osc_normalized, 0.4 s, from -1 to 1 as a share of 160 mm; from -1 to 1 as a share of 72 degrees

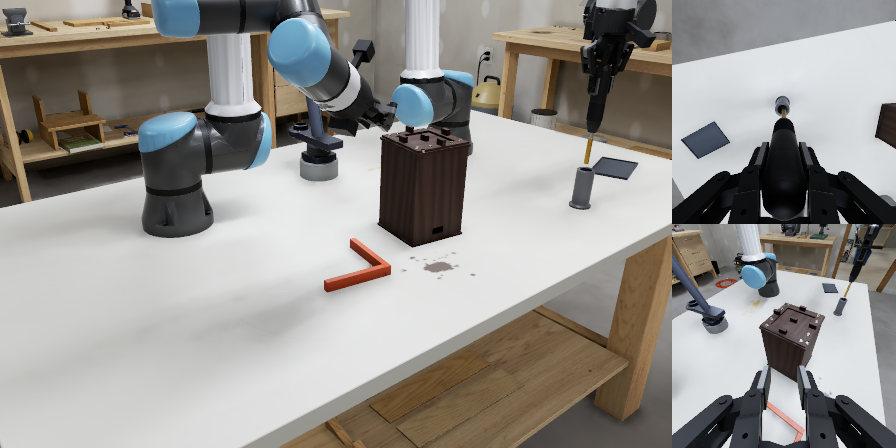R 453 -211 276, -34 78 -53, 91 40 0, 30. L 534 355 284, 0 -1 -100, -18 -98 1, 33. Camera 1212 -871 544, -72 55 -42, 61 79 0

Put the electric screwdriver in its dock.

[0.000, 0.000, 0.000, 0.000, 0.000, 0.000, 0.30, 0.003, 0.005, -0.034, 0.000, 0.000, 0.000, 0.46]
